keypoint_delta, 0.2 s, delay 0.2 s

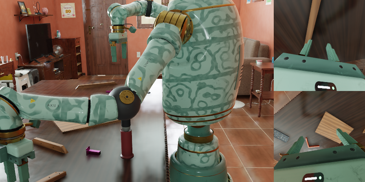R -89 188 1356, 1 100 -1, -34 -1 -94, 110. L -321 407 647, 0 100 0, 82 0 -58, 49. Base. Camera 483, -1 26 97, 100 3 0

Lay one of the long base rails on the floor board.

R500500501499500499500500499 L501500501499499499499499499 B506548451
